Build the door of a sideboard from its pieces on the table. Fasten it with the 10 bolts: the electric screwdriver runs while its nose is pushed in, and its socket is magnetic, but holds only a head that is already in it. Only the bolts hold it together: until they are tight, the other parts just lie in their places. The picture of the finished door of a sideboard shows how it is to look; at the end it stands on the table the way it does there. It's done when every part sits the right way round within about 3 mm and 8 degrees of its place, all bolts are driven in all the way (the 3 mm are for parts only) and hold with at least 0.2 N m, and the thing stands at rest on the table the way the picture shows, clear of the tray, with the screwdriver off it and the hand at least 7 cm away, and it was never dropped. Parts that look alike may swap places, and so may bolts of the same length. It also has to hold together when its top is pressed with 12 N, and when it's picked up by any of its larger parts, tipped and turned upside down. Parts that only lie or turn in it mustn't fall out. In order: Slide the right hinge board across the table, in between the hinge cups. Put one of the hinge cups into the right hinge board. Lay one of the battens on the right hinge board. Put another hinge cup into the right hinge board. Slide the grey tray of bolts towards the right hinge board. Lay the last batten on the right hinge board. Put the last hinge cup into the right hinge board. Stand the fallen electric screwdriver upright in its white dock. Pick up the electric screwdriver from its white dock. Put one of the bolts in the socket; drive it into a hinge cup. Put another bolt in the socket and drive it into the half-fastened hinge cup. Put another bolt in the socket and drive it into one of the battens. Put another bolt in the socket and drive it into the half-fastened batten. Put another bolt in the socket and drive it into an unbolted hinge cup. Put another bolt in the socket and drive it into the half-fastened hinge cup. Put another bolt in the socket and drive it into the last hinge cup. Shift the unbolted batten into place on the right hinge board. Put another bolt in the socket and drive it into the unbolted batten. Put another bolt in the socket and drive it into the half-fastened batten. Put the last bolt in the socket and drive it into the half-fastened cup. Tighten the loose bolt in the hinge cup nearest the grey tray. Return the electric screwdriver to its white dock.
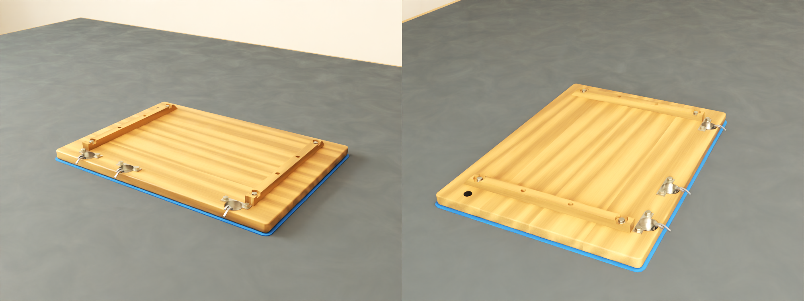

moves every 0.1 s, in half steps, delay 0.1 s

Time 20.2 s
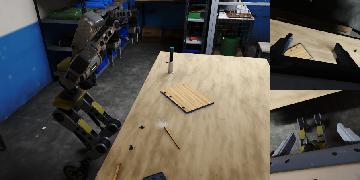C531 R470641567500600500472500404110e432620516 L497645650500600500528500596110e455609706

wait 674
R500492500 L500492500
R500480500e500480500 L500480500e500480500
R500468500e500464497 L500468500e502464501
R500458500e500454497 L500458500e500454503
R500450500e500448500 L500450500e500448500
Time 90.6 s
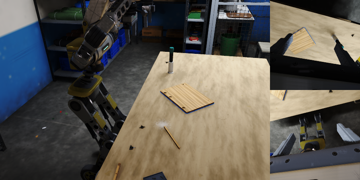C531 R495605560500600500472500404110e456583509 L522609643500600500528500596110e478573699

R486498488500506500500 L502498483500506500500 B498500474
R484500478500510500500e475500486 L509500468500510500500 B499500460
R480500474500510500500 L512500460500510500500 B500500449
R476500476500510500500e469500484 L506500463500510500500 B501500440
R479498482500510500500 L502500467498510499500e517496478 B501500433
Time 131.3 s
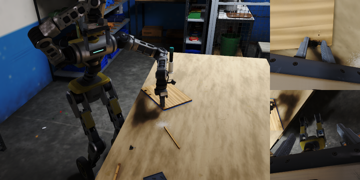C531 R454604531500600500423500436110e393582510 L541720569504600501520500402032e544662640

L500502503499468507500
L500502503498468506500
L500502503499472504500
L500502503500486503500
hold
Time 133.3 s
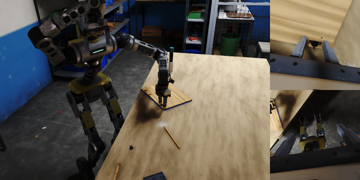C531 R454604531500600500423500436110e393582510 L541721569500600500544500410043e543663641

L498492499
L497488497
L495486496
L495490496
L498496499
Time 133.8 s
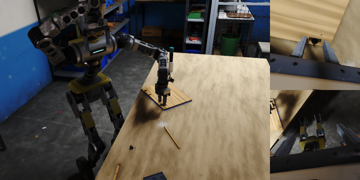C531 R454604531500600500423500436110e393582510 L540718569500600500544500410043e544662641

L500498500501498498500
L500500500501498498467
L500500500500500500500
hold
hold
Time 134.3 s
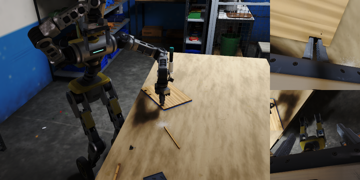C531 R454604531500600500423500436110e393582510 L540718568500600501545500411010e544662640

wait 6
L499506502
L499514502
L500518500
L500516500
L502514501
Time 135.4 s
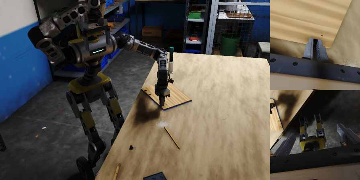C531 R454604531500600500423500436110e393582510 L540721569500600501545500411010e543663640

L503516503
L506516502
L506514502
hold
L502512501
L499512502
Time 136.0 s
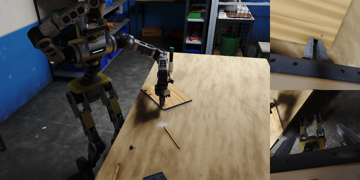C531 R453604531500600500423500436110e393582510 L540721569500600500544500410010e543663641

L497512500
hold
hold
hold
L499514502
hold
L499512502
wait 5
Le490522502
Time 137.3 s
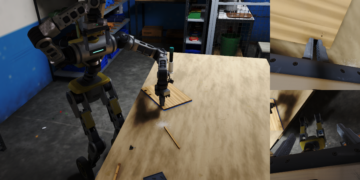C531 R454604531500600500423500436110e393582510 L540721569501600500545500411010e543663640

hold
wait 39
L499510502
L499506502
L499500502
L499490502
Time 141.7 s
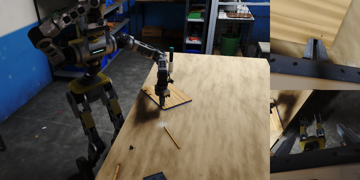C531 R454604531500600500423500436110e393582510 L540721569501600500545500411010e542665641

L499474502
L500462500
L500456500
L500454500
L500456500
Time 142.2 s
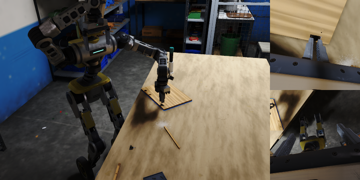C531 R454604531500600500423500436110e393582510 L540713569500600500545500411010e543663641

L500460500
L500470500
L500480500
hold
L500498500
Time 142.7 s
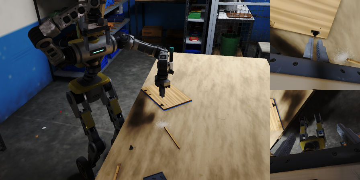C531 R454604531500600500423500436110e393582510 L540704569500600501545500411010e545660640

hold
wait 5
R498500499 L500500497 B500500496
R494500498500502500500 L498500490500502500500 B500500487
R486500495500506500500 L492500479500506500500 B500500477
R477500493500508500500 L487500473500508500500 B500500468
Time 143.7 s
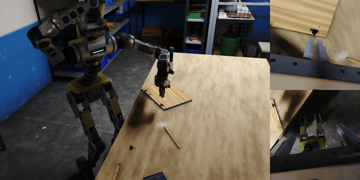C531 R452604530500600500422500438110e391582511 L539703566500600500543500410010e545660637

R476500495500508500500 L484500470500508500500 B500500459
R477500496500508500500e475500502 L484500470500508500500 B500500451
R477500496500508500500 L483500471500508500500 B500500443
R479500497500506500500 L483500474500508500500 B500500437
R480500498500506500500e479500508 L484500478500506500500 B500500431
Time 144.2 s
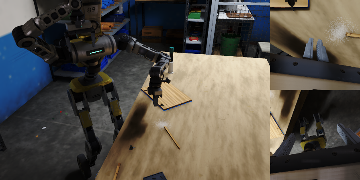C531 R432604526500600500409500458110e369583518 L525703541500600500520500402010e545661608

R483500501500506500500 L486500482498504499500 B500500427
R485500502500504500500 L485498487498504499500 B500500424
R489500501500504500500 L488500489500504500500 B500500421
R493500502e492496506 L490500494500504500500 B500500420
R496500502500502500500 L493500496 B500500421
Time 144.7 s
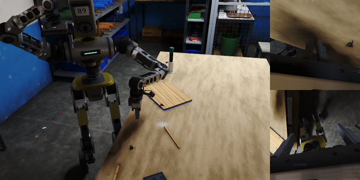C531 R404604528500600500400500490110e341584540 L496703512500600500487501401010e536662570

B500500423
R501500498 L503502500 B500500425
R504500498500498500500 L507500504500498500500 B500500429
R508500497500496500500 L512500505500496500500 B500500434
R511500494500496500500 L516500506500496500500 B500500440
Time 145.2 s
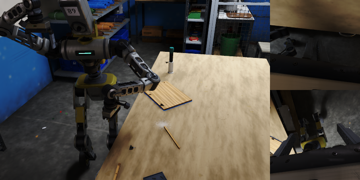C531 R380604538500600500402500519110e324583568 L464703495501600500458501409010e519662540

R512500492500496500500 L520500504500496500500 B500500447
R514500491500494500500 L524500505499494502500 B500500455
R516500488500492500500e513502479 L527500505499492502500 B500500464
R518500486500492500500 L532500506500492500500 B500500473
R519500485502492501500 L534500506501492498500 B500500482
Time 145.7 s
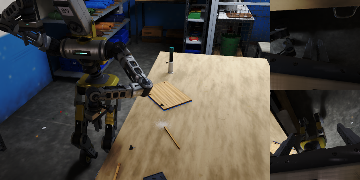C531 R370604546500600500406500533110e320583585 L447703491500600499446500416010e509661525

R519500485500492500500 L534500506500492500500 B500500492
R519500485500492500500 L534500506500492500500 B506500499
R516500488500494500500 L530500505500494500500 B517500501
R509502487500496500500 L517502502 B532500500
B544500499
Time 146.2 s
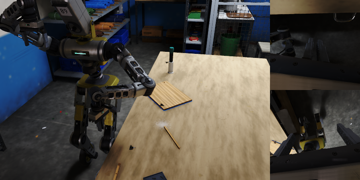C531 R373604541500600500404500529110e322582580 L452703489501600499449500414010e513660524

R500502494 L500502497 B553500499
L501502498502498501500 B558500500
R501500498 B560500500
B557500500
B550500500
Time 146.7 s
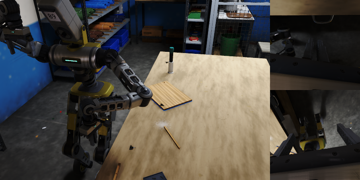C531 R365604512500600500404500529110e314582552 L444704462500600500450500413010e506660497

B540500500
B528500500
B514500500
L503498503498500499500 B503500505
R508498499499496502500 L513496506498498499500 B499500518
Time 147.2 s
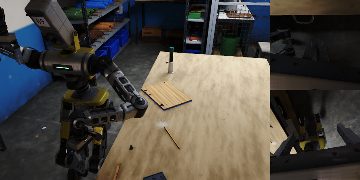C531 R359604493500600501404500529110e309582533 L439704442500600500450500413010e500660478

R521498489499492502500 L532498509500492500500 B499500534
R530500478500490500500 L547502510502488501500 B500500549
R531500480500488500500 L551502515500488500500 B501500560
R529500485500488500500 L542500518500490500500 B501500565
R521500492500492500500 L528500514500492500500 B501500564
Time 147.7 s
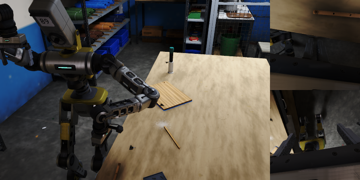C531 R378604483500600500400500503110e323581510 L468703454501600500473500404010e523657505

B500500559
R494500500500502500500 L494500498500502500500 B500500549
R482500505500506500500 L479500487500506500500 B500500535
R471500506500510500500 L466500475500510500500 B500500518
R464500508500512500500 L457500470501512498500
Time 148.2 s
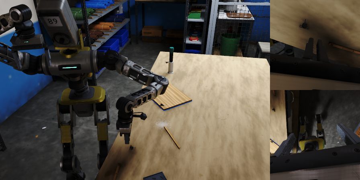C531 R393604479499600500401499485110e331581497 L486703466500600500491500400010e530657523

R464500508500512500500 L458498472501512498500
R475500507500508500500 L470500479500508500500
R488500505500504500500 L485500490
L495500496500502500500
hold
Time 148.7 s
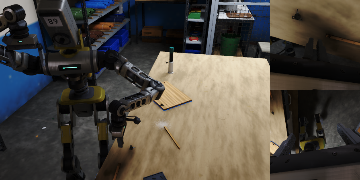C531 R386604480500600500400500493110e325582499 L479703461500600500484501401010e524660515

hold
L500500500
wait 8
L498498496500494500500
L498496490500488500506
L498496485500480500500
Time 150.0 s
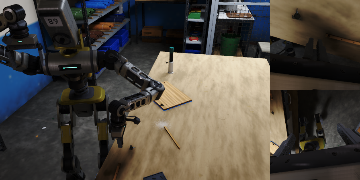C531 R386604480499600500400499493110e325582499 L478703460501600501485501401010e524660514

L496496478500472500507
L494494471500462500500
L492494464500454500508
L490496460498448499500
L490498457498446499509
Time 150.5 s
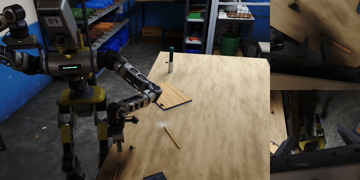C531 R386604480499600500400499493110e325582499 L477702453500600501515501401031e519661509

L490502457499444502500
L490506457499444502508
L490510457498444499500
L489516455498444499508
L489522455500444500500
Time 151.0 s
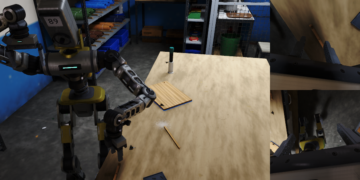C531 R386604480499600500400499493110e325582499 L475703441500600500564500423048e510663502

L490524457500444500508
L490526460497448500500
L492526464497454500506
L495524469500460500500
L496518475500470500500
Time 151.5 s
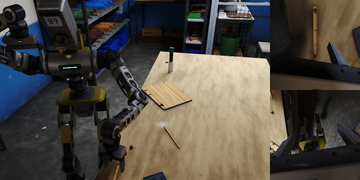C531 R386604480499600500400499493110e325582499 L472710430500600500593500463070e500665495

L496512483498480499500
L498508490498488499500
L498506496500494500500
hold
L500500500
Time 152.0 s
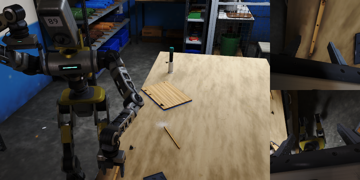C531 R386604480499600500400499493110e325582499 L471713426500600500598500481070e496665493

hold
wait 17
L500500500500500500491
L500502500
L500506500500500500478
L500516500
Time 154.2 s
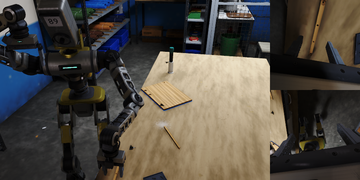C531 R386604480499600500400499493110e325582499 L471713426500600500598500481046e496665493

L498524499500500500484
L498528499
L500530500
L500528500
L500524500500500500492
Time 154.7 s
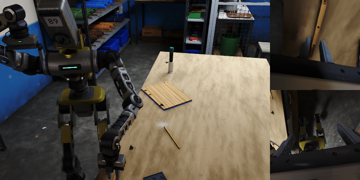C531 R386604480499600500400499493110e325582499 L471719425500600500598500481025e494667493

L500516500
L500510500
L500506500
hold
hold
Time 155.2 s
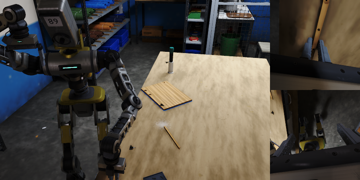C531 R386604480499600500400499493110e325582499 L471724425500600500598500481017e493668494

L500500500499500502491
hold
hold
L500500500500500500496
hold
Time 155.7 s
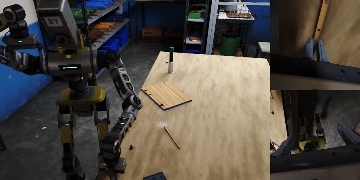C531 R386604480499600500400499493110e325582499 L471724425500600500598500481009e494668494

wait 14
L500496500
L500492500
L500486500
L500478500
L500468500
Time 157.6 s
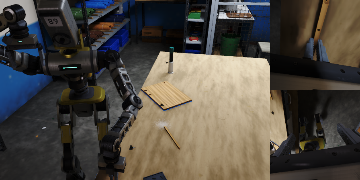C531 R386604480499600500400499493110e325582499 L471721425500600500598500481009e494667494

L500460500
L500454500501500498500
L500452500
L500454500e509478492
L500462500
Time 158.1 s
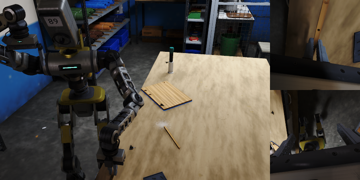C531 R386604480499600500400499493110e325582499 L471710425500600500598500481009e496664493

L500470500
L497480500
L500488500
hold
hold
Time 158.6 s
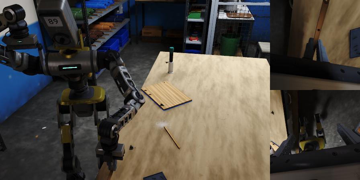C531 R386604480499600500400499493110e325583499 L471704425500600500598500481009e497661492

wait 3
R501500498 L502500501 B500500505
R507500498500498500500 L512500505500496500500 B500500515
R518500495500494500500 L529500512500494500500 B500500527
R527500494500492500500 L542500518499492502500 B500500538
R529500494500490500500 L544500523499490502500 B500500548
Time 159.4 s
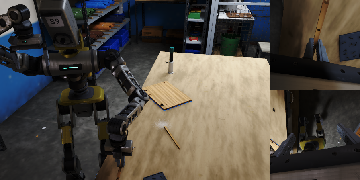C531 R394604478500600500401500484110e330582495 L483703431501600500599499490009e502661497

R528500495500490500500 L541502526500490500500 B500500556
R524500497500492500500 L537500525501492498500 B500500564
R521500500500492500500 L530500524503494500500 B500500570
R520500502500494500500 L524500521502494501500 B500500574
R514500502500496500500 L518500519500494500500 B500500576
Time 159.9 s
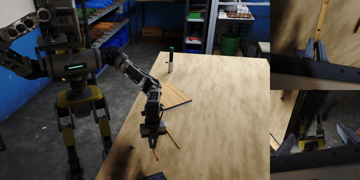C531 R421604477499600500411499454110e354582477 L520704460500600500598500521009e521663527

R509500502 L512500513 B500500577
R504500501498498499500 L505500507 B500500576
L502500501 B500500573
R496500499500502500500 L497500495 B500500568
R490500496 L492500485500502500500 B500500562
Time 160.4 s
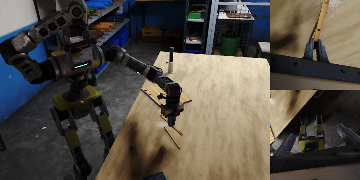C531 R446604485500600500429500429110e382582465 L546704499500600500587500550009e527663564

R487500494500504500500 L490500478500504500500 B500500554
R484500491500506500500 L488498471500506500500 B500500545
R481500488500508500500e477498496 L485498466500508500500 B500500535
R477500487500508500500 L483500459500508500500 B500500525
R475500486500508500500 L483500456501508498500 B500500513
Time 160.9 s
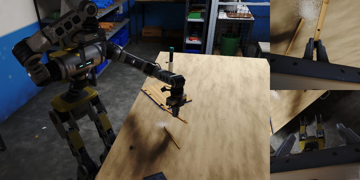C531 R455604489499600500438499421110e398582460 L553704516500600500580500560009e524663580

R475500486500510500500 L483500453501510498500
R477500487500510500500 L484500457498510499500
R484500491500506500500 L488500471
R493500496 L493500486500502500500
hold
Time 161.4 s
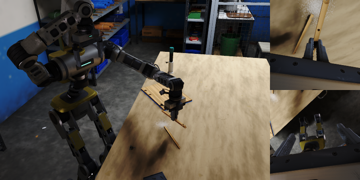C531 R451604487500600500434499425110e394583458 L550704507501600500583499556009e521661573

L500500497
R500500500 L500500497
hold
R500500500500502500500
hold
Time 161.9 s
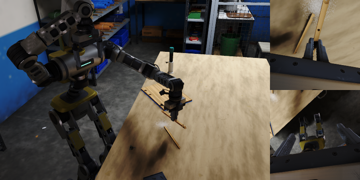C531 R451604487499600500433499425110e394583457 L550704507501600500583499556009e521661572

R500500500500498500500 L500500500
hold
hold
L500500506500496500500
L501500514500492500500
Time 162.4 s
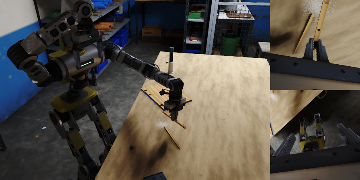C531 R451604487499600500434499425110e394583457 L550704507501600500583499556009e521661572

L502500528500484500500
L503500540500478500500
L505500555500468500500
L506500569500460500500
L509502580499454502500e508512576
